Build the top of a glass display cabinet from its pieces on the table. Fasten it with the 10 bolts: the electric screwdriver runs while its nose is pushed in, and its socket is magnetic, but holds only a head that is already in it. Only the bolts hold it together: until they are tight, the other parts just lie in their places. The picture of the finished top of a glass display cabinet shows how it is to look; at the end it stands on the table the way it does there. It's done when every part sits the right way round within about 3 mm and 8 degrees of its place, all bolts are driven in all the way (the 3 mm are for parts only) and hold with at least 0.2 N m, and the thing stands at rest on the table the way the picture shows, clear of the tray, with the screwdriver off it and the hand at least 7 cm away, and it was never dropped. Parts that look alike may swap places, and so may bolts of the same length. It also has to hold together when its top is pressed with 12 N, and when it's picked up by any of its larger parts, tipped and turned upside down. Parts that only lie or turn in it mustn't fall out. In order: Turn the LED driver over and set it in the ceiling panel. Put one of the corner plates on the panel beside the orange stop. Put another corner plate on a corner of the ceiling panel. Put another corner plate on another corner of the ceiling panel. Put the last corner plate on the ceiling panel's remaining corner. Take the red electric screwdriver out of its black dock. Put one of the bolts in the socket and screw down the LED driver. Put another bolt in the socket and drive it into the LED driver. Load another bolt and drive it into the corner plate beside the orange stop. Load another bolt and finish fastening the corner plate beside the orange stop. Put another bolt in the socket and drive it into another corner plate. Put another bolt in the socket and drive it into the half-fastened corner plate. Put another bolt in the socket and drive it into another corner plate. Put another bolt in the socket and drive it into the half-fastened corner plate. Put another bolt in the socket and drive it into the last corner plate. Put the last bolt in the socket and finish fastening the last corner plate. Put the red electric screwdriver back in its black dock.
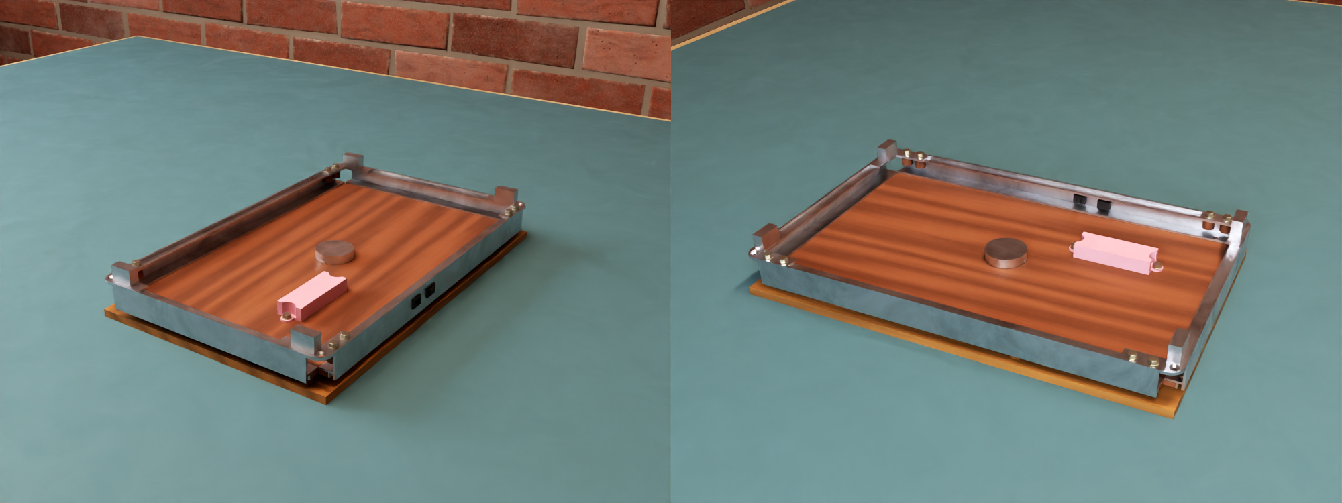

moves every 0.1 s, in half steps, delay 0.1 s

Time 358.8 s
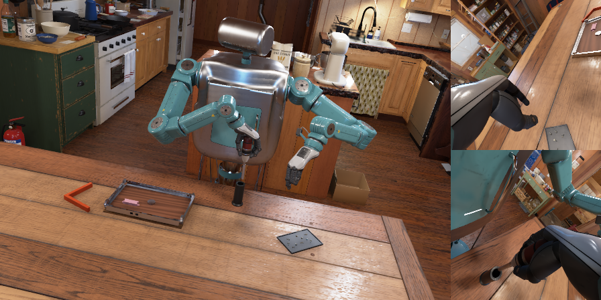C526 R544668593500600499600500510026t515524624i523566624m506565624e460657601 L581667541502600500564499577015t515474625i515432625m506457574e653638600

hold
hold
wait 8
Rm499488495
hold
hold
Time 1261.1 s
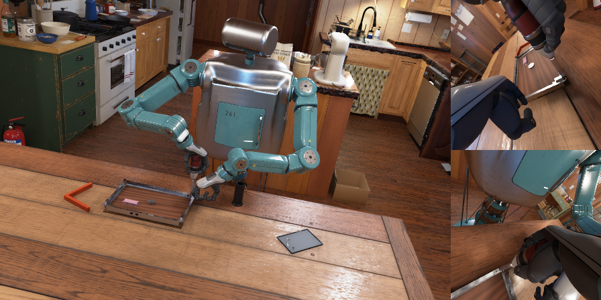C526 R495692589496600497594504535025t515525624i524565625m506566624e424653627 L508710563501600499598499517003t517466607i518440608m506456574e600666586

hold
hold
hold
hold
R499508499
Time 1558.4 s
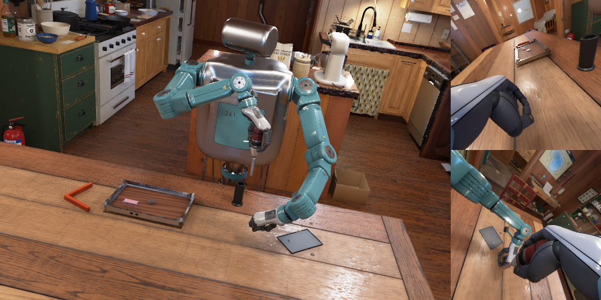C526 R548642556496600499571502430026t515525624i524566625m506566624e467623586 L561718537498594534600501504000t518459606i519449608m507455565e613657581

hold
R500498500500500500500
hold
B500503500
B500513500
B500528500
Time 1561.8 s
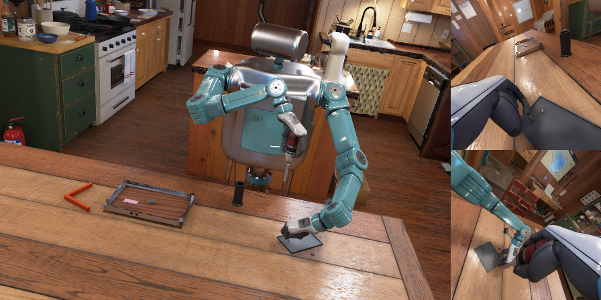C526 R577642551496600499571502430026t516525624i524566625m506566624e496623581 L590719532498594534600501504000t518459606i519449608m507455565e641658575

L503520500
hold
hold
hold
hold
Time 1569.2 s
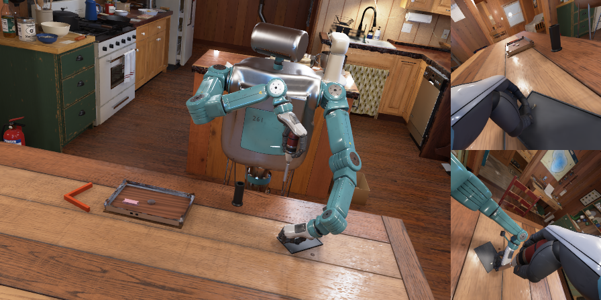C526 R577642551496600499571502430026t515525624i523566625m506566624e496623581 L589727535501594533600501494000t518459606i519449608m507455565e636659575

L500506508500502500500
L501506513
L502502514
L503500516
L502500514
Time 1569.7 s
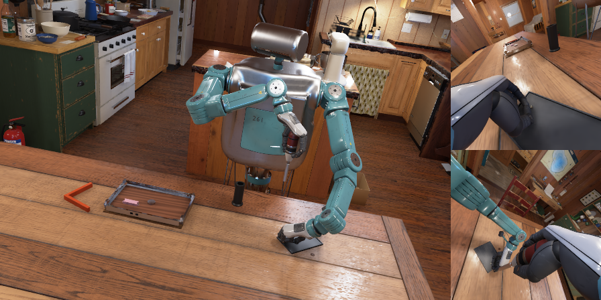C526 R577642551496600499571502430026t515525624i523566625m506566624e496623581 L589728537502594533600501493000t518459606i519449608m507455565e638660576

L500498508
L501496501
Rt503533487 L500490492t500499499i500500499m500501502
L500482482t500503500i499495500m499500506
L497482479500500497500t500506500i499492500m500501506
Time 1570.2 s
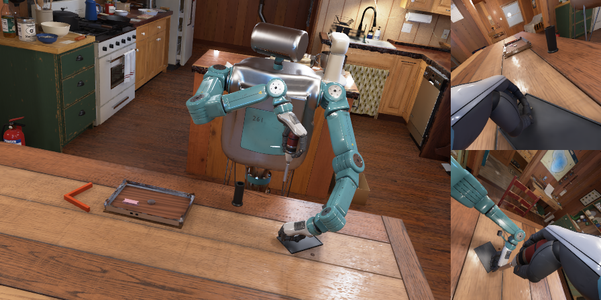C526 R577642551496600499571502430026t515525624i523566625m506566624e496623581 L590727538501594533600501493000t518459606i519448608m507456565e640661577

L498486480500502494500m500500504
L498492489m500500502
L499492496m500500502
Lm500500502
Lm500500502
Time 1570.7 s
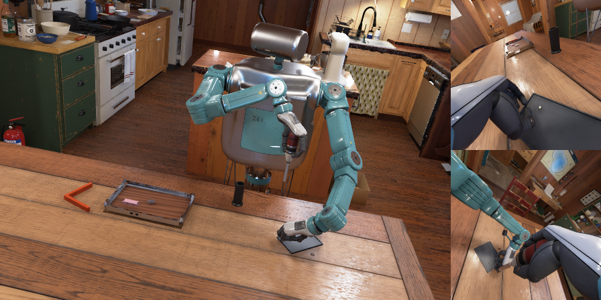C526 R577642551496600499571502430026t516525624i523566625m506566624e496623581 L589723534504594533600498492002t517465606i518441608m506456572e637658574

Lm500500502
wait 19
Ri499488497
hold
hold
hold
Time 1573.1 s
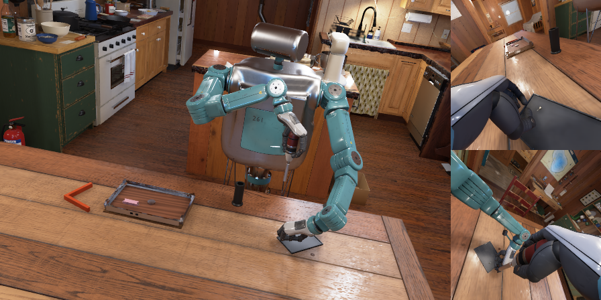C526 R577642551496600499571502430025t516525624i524566625m506566624e496623581 L589723534504594533600498492002t517466606i518440608m507457574e637658574

hold
hold
hold
hold
hold
hold
hold
hold
hold
hold
hold
hold
Rt503533487
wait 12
Rt503533487
hold
L501502504499498499500
L504504510499496499500
L505506512500494500500
L501506510501494501500
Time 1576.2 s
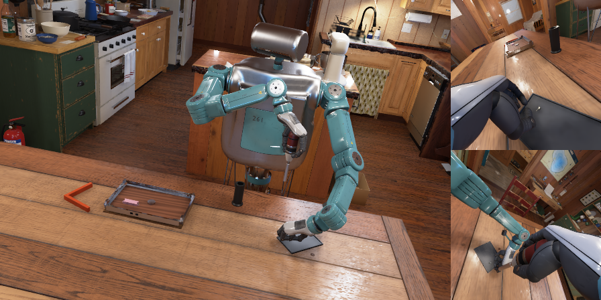C526 R577642551496600499571502430025t516525624i524566625m506566624e496623581 L590723535504594533600498494002t517466606i518440608m507457574e639659575

L501506510500494500500
L501506510500496500500
L502506509500496500500
L503508506
L503508503500498500500
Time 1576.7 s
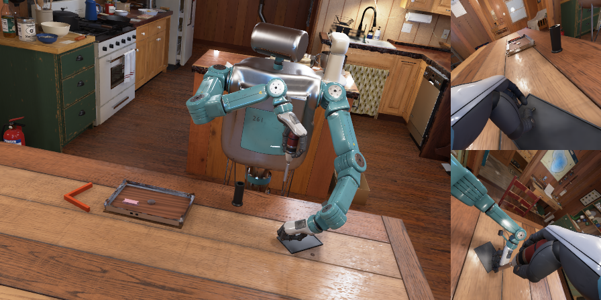C526 R577642551496600499571502430025t516525624i524566625m506566624e496623581 L590725538502594533600498499002t517466606i518440608m507457574e642661578

L500508503500498500500
L500506503500498500500
L500506503
L501506501
L500506500
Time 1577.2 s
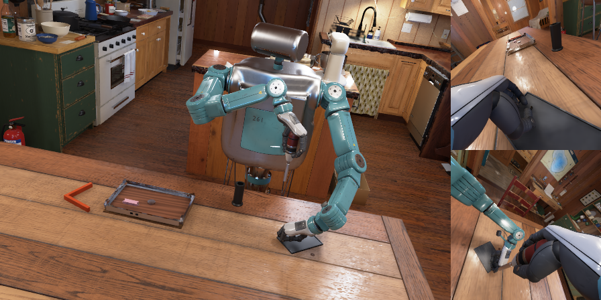C526 R577642551496600499571502430025t516525624i524566625m506566624e496623581 L590727539502594533600498500002t517466606i518440608m507457574e643662579

Ri497488496 L500506500
hold
L500504500
L500504500
L500500500
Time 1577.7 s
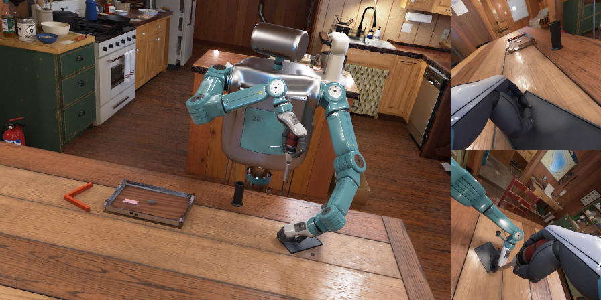C526 R577642551496600499571502430026t516525624i523566625m506566624e496623581 L590728538502594533600498500002t517466606i518441608m507457574e642662579

hold
hold
Li499499501
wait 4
L500502500
L500504500
L500506503
hold
hold
L500504500
Ri499488496
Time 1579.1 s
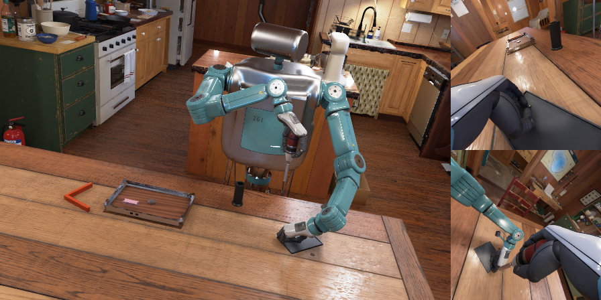C526 R577642551496600499571502430026t516525624i523566625m506566624e496623581 L590728539501594533600499500002t517466606i518441608m507457574e642663579

hold
hold
hold
L500496497
L502486496
L499478490
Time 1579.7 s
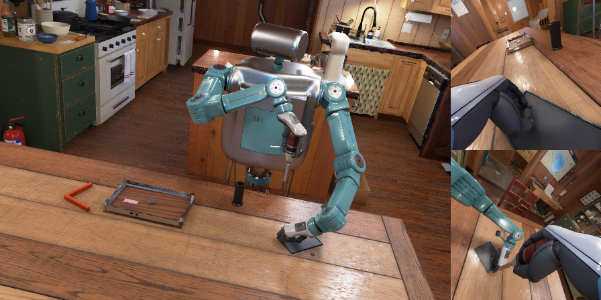C526 R577642551496600499571502430026t516525624i524566625m506566624e496623581 L591728538502594533600498500002t517466606i518440608m507457574e642662579

L499476484
L500480482i500500499
L501484480
L501490486
hold
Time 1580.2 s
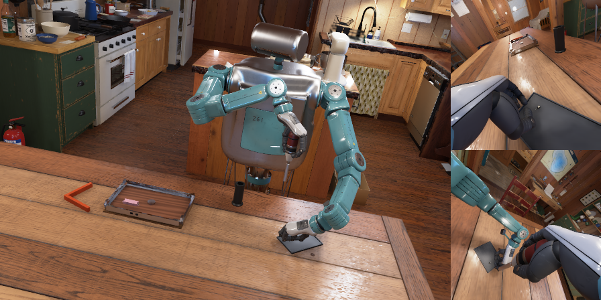C526 R577642551496600499571502430026t516525624i524566625m506566624e496623581 L591723534502594533600498500002t518466606i518440607m507456574e641659576

hold
Rt502533487
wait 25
Rm499485493
hold
hold
Ri498488497
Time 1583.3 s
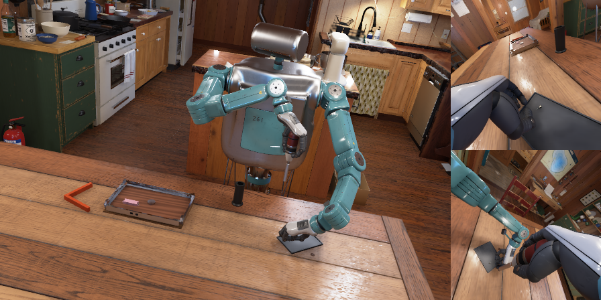C526 R577642551496600499571502430025t516525624i524566625m506566624e496623581 L591723534502594533600498500002t518466606i518440607m507456574e640659576

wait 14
Rt501533487
Rm500486494
hold
Rt502533487
hold
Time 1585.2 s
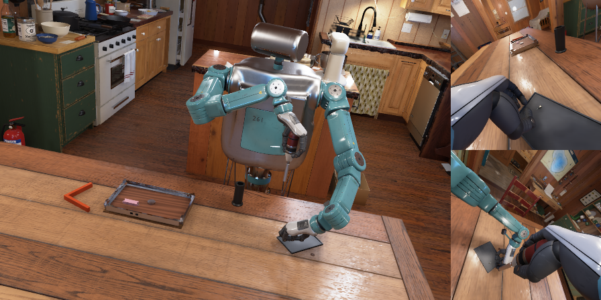C526 R577642551496600499571502430026t515525624i523566625m506566624e496623581 L591723534502594533600498500002t518466606i518440607m507456574e640659576

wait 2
L498504504500506500500
L500506508500512500500
L499506511500514500500
L501506510500512500500
L500506508500512500500
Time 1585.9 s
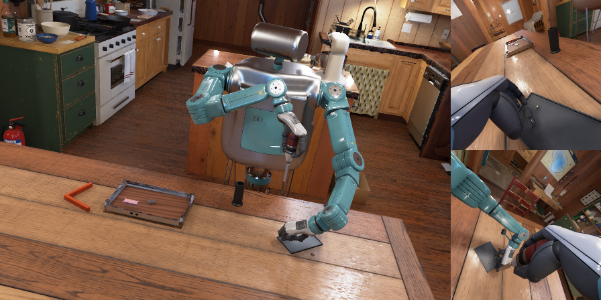C526 R577642551496600499571502430026t515525624i523566625m506566624e496623581 L591724536504594533600498492002t518466606i518440607m507456574e639659576

L498506510500514500500
L498506510500514500500
L500508508500512500500
L500508506500508500500
L500508506500508500500
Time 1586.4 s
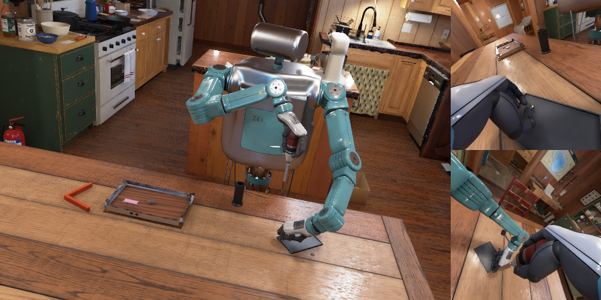C526 R577642551496600499571502430026t515525624i523566625m506566624e496623581 L591726538508594532598498481002t518466606i518440607m507456574e635658575

L500506506
L498506504500504500500
L500508503
hold
L500504500
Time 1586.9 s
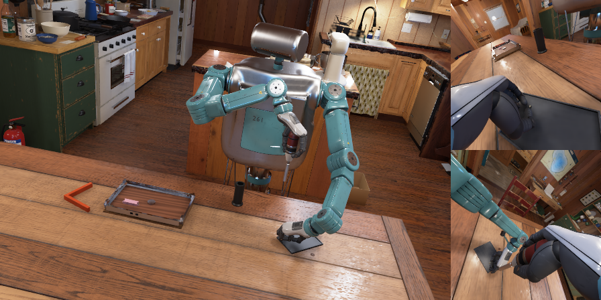C526 R577642551496600499571502430026t515525624i523566625m506566624e496623581 L591727539509594532597498478002t518466606i518440607m507456574e633658574

L500504500
hold
L500502500
L500504500
L500504500
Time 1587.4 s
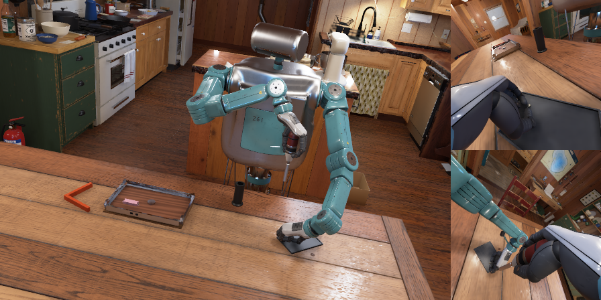C526 R577642551496600499571502430026t515525624i523566625m506566624e496623581 L591728539509594532597498477002t518466606i518440607m507456574e632658574

L500504500
L500500500
Li500500501
hold
hold
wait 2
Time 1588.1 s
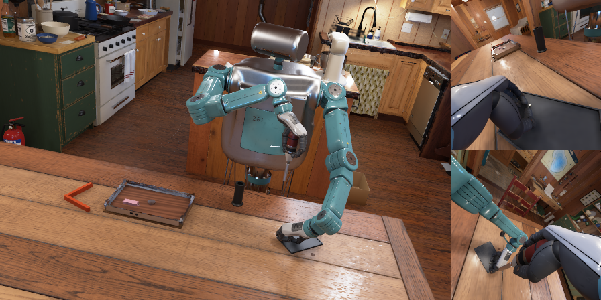C526 R577642551496600499571502430026t515525624i523566625m506566624e496623581 L591728539509594532597498478002t518465606i518440608m507456574e632658574

hold
hold
L500504500
L500506500
L500506500
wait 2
Li499500501
hold
Lt500499501i500502501
Ri498487496 Lt500496501i501504501
Lt500496500
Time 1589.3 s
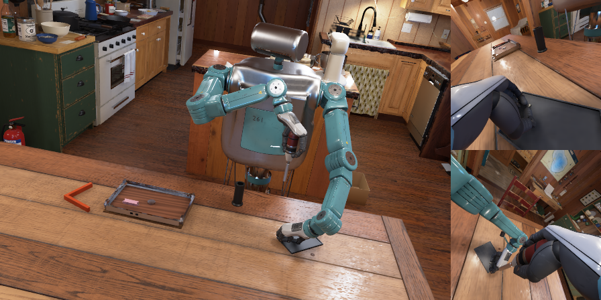C526 R577642551496600499571502430026t515525624i523566625m506566624e496623581 L590729538509594532597499477001t518465606i518442608m507456574e631658574

Li500505500
Lt499498500i500505500
hold
Lt499497500
Lt500501500i500501500
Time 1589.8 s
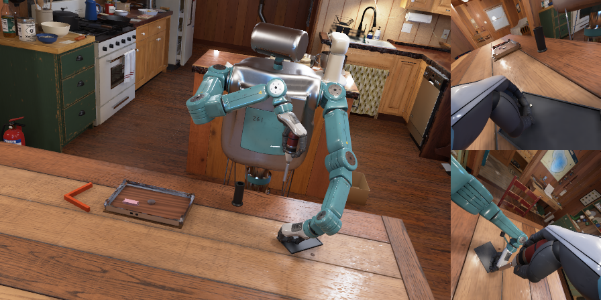C526 R577642551496600499571502430026t515525624i523566625m506566624e496623581 L590729538509594532597499478000t518461606i519448608m507457574e631658574

Lt500499499i500502499m500500497
Lt500498498i501503498
Lt500496498i501504498m500500497
Li501504498m500500497
Lt500495498m500500497
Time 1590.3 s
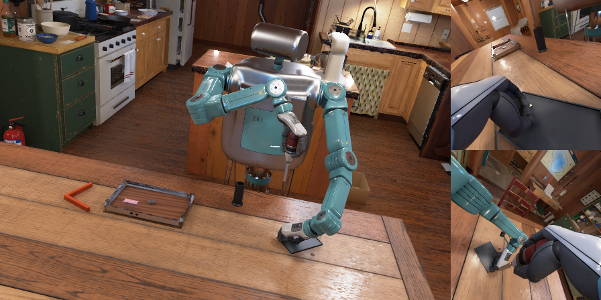C526 R577642551496600499571502430026t515525624i523566625m506566624e496623581 L590729538509594532597498478000t518461606i520448607m507456571e631658574

Li500505498m500500497
L501502501m500500497
L501498501m500500497
L501492501i501505497m500500497
Rt503533487 L501486501m500500497
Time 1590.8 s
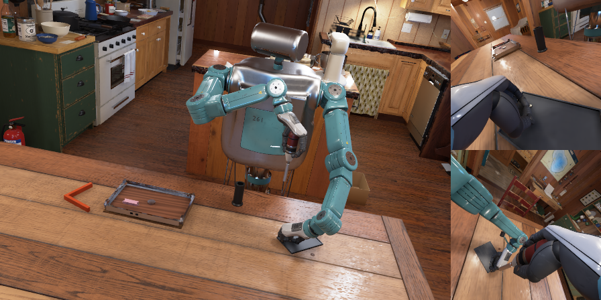C526 R577642551496600499571502430026t515525624i523566625m506566624e496623581 L590728538509594532597498478000t518461606i519448608m507456566e632658574

L500484500m500499498
L499486501m500499498
L500490500
hold
hold
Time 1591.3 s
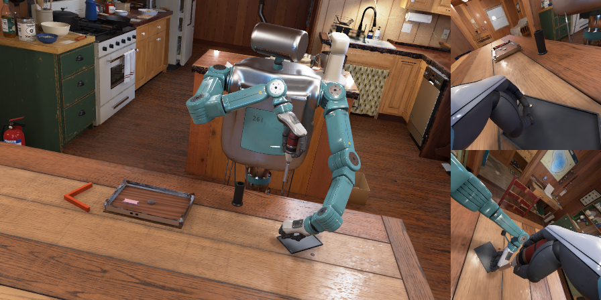C526 R577642551496600499571502430026t516525624i523566625m506566624e496623581 L591725539509594532597498477000t518461606i519448608m507455563e635659575

hold
hold
Rt502533487
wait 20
Lt501495498
hold
hold
hold
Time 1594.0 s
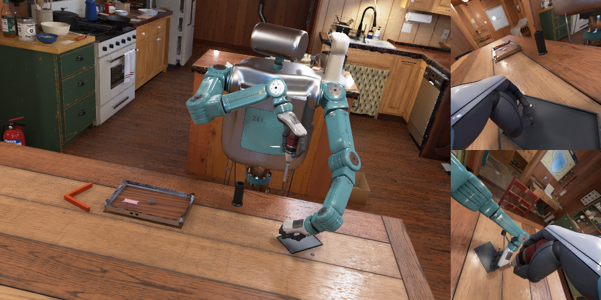C526 R577642551496600499571502430026t515525624i523566625m506566624e496623581 L591725539509594532597498478000t518461606i519448608m507455563e635658575

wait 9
R501500501499500499500 L499496501501500499500
R505506506496504487500 L498472504507496499500
R509512513491508475500 L497446506515490502500
R509514513490510474500 L501428510529480506500
R511516509493510480500 L502422514542470508500
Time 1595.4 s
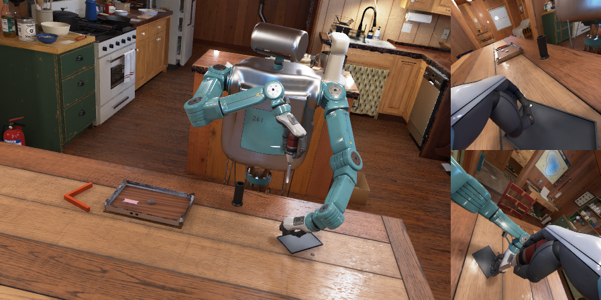C526 R578643552505600496569494428026t515525624i523566625m506566624e493628582 L590719539508592537598500481000t518461606i519448608m507455563e637658574

R513520499495508488500 L500420518558462510500
R514522495496506496500 L496424522570458512500
R507512496 L495430524577456514500
R503504500 L495440521579458515500
L495452518579462515500
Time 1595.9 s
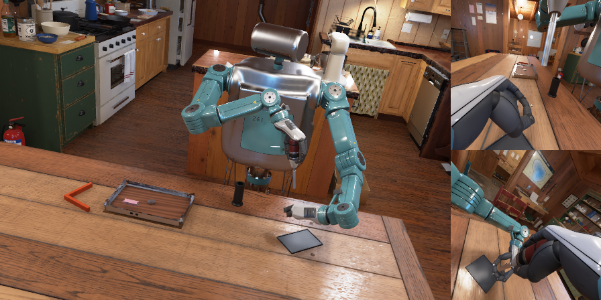C526 R581648552514599491563484424026t515525624i523566625m506566624e492634584 L588698546480561577598509518000t518461606i519448608m507455563e641659576

R500498500 L493464517577464517500e518536535
L495476515573470515500
L498484513565474512500
L497490508556480509500
L498494507545484508500
